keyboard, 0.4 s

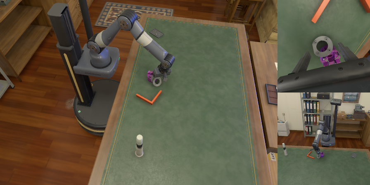R 142 1132 958, -18 97 18, -93 -11 -34, 81. Base. Camera 1205, 0 80 59, 100 0 0

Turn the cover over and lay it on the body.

> f22 q1 z4
